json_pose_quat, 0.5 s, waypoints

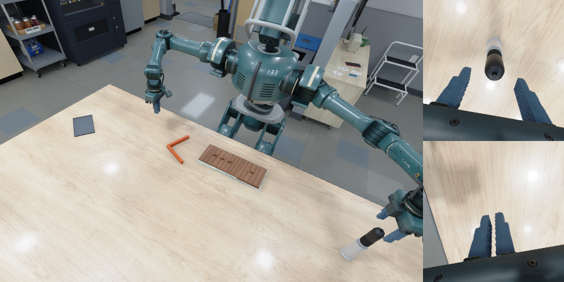R 332 -398 890, 0 0 -100, 98 18 0, 7. L 465 595 991, 0 0 -100, 96 27 0, 63. Base. Camera 1006 233 1612, -64 -29 -71, -50 86 9
{"right": {"position": [0.332, -0.398, 0.890], "rotation": [0.001, -0.640, -0.768, 0.002], "gripper": 0.007}, "left": {"position": [0.465, 0.595, 0.991], "rotation": [0.002, -0.604, -0.797, -0.002], "gripper": 0.063}, "base": [0.000, 0.000, 0.000]}

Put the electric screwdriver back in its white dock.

{"right": {"gripper": 0.009}, "left": {"position": [0.466, 0.595, 1.015]}}
